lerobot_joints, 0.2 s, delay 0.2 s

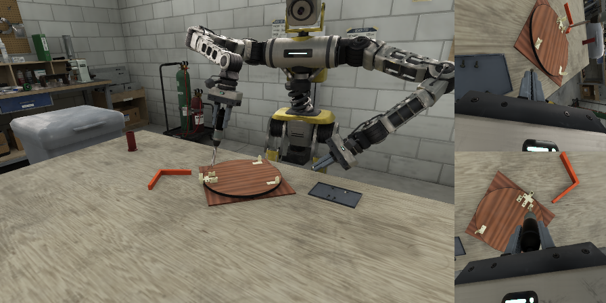R joints 107 32 -115 99 -92 76 -114, 489 -158 219, 19 -15 -97, -1 -99 15, 31. L joints 56 66 -94 104 -53 24 -29, 405 169 76, 25 -75 -61, -50 -65 58, 2. Torso joints 439. Base. Camera 1280 328 481, -80 -47 -37, -49 87 -4
{"right_j1.pos": 107.0, "right_j2.pos": 31.6, "right_j3.pos": -114.5, "right_j4.pos": 98.8, "right_j5.pos": -91.5, "right_j6.pos": 76.0, "right_j7.pos": -114.2, "right_grip.pos": 28, "left_j1.pos": 55.8, "left_j2.pos": 66.0, "left_j3.pos": -93.6, "left_j4.pos": 104.0, "left_j5.pos": -52.5, "left_j6.pos": 23.6, "left_j7.pos": -29.3, "left_grip.pos": 1, "t1.pos": 439.1, "forward.pos": 0.0, "left.pos": 0.0, "turn_left.pos": 0.0}

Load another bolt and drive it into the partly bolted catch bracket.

{"right_j1.pos": 107.1, "right_j2.pos": 31.6, "right_j3.pos": -114.5, "right_j4.pos": 98.9, "right_j5.pos": -91.5, "right_j6.pos": 76.1, "right_j7.pos": -114.1, "right_grip.pos": 19, "left_j1.pos": 26.9, "left_j2.pos": 65.2, "left_j3.pos": -65.2, "left_j4.pos": 100.0, "left_j5.pos": -28.1, "left_j6.pos": 31.8, "left_j7.pos": -86.9, "left_grip.pos": 0, "t1.pos": 439.2, "forward.pos": 0.0, "left.pos": 0.0, "turn_left.pos": 0.0}
